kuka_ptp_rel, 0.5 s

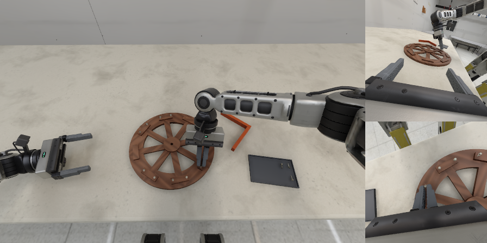R joints 64 21 -95 82 96 -85 -115, 332 -61 36, -50 4 -86, 9 100 0, 6. L joints 14 63 -55 66 -8 76 -134, 355 309 65, 27 -96 -11, -96 -27 0, 109. Torso joints 441. Base. Head 0 53. Camera 114 0 545, 60 0 -80, 0 -100 0

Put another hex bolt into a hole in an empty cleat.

R: PTP_REL {A1 -0.04, A2 -0.85, A3 -0.32, A4 -0.89, A5 -0.34, A6 -0.56, A7 -1.77}
R: GRIP(0.1)
